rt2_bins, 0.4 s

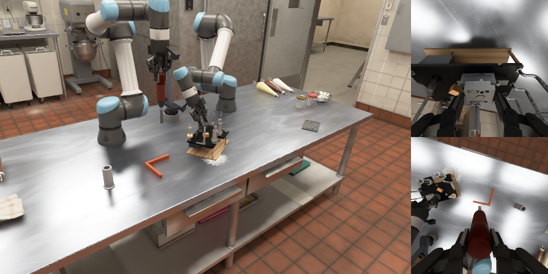R 414 -308 431, -1 0 -100, 26 -97 0, 37. L 360 -27 132, 41 24 -88, -49 87 1, 54. Camera 1461 -911 775, -68 56 -46, 62 79 4

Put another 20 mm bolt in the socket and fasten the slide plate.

0 128 128 128 128 128 128 254 126 129 143 128 128 126 93
